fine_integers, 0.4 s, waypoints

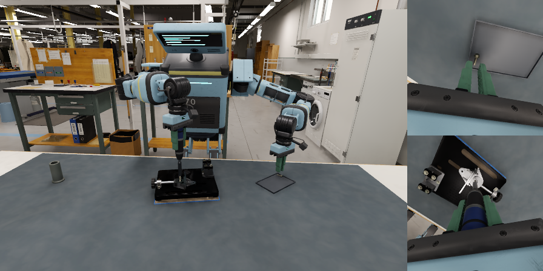R 581 -17 963, 0 0 -100, 86 -51 0, 31. L 424 408 802, 0 0 -100, 62 -79 0, 13. Base. Camera 1337 122 1271, -94 -6 -33, -7 100 1
58108,-1748,96320,-27249,-15624,7,3133,42388,40799,80179,-29674,-10287,-18,1267,0,0,0

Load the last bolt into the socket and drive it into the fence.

58108,-1748,95920,-27221,-15704,-12,21,42363,40785,80136,-29672,-10278,-23,1267,6,-17,0
